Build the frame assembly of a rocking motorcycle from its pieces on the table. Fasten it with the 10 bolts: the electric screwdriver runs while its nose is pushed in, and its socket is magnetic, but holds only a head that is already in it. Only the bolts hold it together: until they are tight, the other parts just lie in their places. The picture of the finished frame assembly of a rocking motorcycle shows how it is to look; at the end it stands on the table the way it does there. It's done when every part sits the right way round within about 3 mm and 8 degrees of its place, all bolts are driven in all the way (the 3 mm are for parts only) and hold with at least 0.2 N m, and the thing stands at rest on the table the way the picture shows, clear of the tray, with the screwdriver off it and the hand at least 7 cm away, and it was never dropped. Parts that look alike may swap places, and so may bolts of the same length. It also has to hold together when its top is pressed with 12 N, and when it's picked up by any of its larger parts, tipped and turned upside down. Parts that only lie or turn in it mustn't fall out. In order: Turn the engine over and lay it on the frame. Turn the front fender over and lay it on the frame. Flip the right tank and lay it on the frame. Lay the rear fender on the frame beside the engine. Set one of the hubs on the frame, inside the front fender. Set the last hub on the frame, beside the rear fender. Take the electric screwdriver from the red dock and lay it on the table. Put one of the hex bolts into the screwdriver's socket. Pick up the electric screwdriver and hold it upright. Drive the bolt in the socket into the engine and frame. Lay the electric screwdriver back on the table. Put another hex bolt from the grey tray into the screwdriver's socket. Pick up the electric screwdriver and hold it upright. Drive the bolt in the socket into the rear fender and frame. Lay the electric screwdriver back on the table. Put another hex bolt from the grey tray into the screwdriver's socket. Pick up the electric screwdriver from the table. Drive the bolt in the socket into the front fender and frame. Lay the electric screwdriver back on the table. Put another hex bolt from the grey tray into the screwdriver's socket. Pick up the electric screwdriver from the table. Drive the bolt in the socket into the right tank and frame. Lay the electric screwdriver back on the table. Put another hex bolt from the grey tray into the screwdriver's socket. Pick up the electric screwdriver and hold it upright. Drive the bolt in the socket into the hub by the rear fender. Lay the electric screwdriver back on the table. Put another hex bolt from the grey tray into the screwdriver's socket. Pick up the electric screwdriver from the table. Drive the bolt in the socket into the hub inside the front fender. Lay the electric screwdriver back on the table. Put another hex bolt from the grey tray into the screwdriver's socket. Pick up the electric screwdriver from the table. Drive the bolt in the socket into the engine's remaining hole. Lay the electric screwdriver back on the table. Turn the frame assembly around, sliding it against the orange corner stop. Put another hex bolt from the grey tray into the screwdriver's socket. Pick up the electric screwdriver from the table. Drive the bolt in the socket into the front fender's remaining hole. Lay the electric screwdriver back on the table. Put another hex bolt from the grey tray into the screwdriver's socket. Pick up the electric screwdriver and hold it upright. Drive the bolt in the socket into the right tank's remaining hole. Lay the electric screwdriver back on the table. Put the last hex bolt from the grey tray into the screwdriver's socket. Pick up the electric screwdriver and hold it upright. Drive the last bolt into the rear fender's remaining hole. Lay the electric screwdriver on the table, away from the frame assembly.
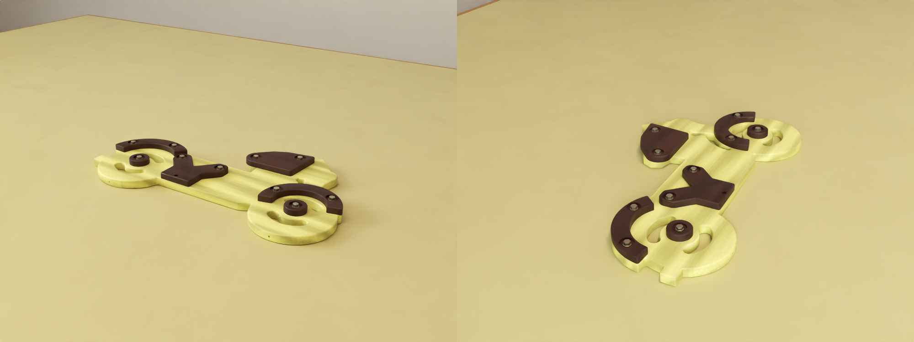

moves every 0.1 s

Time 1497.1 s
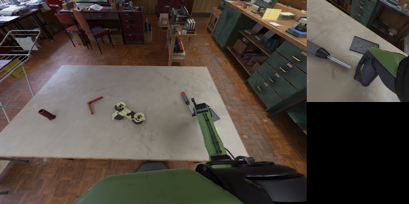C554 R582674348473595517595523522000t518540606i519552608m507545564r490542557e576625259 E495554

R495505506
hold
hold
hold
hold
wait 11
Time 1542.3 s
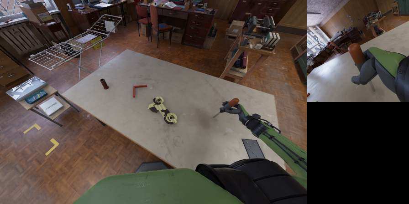C554 R621640346429541557565508575038t515520625i524572626m506573626r490542557e622584240 E495554

Rt500506500m500494500r500498509
Rm500494500
Rt500505500m500494499
Rt500505500m500493499
Rt500504500m500499499
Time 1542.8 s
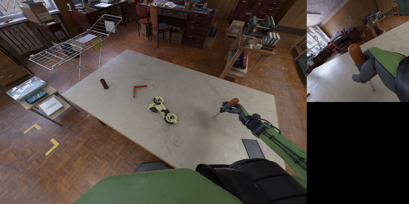C554 R621640346429541557565508575027t515527625i524571626m506566626r490540565e622584240 E495554

Rt500505500
Rt500504500
Rt500504500
Rt500504500
Rt500504500
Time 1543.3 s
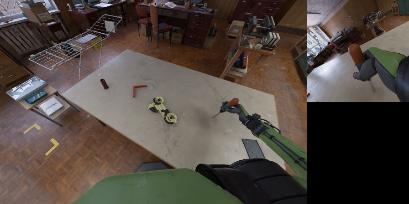C554 R621640346429541557565508575021t515533625i523571626m506567626r490540566e622584240 E495554

Rt500504500
Rt499504500
Rt499504500
Rt500504500
Rt500505500
